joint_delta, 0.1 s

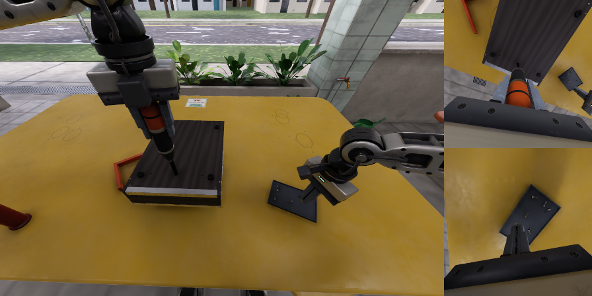R joints 96 70 -116 127 -95 68 -57, 325 -249 66, -3 12 -99, 92 39 2, 2. L joints 113 40 -87 114 -67 98 -94, 356 126 291, 1 -1 -100, 17 -99 1, 34. Torso joints 362. Base. Head 0 45. Camera 121 0 477, 71 0 -71, 0 -100 0

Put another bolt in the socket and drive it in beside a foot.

R505507534464614483451498 L496502498503496497500490 B500500500 E501500
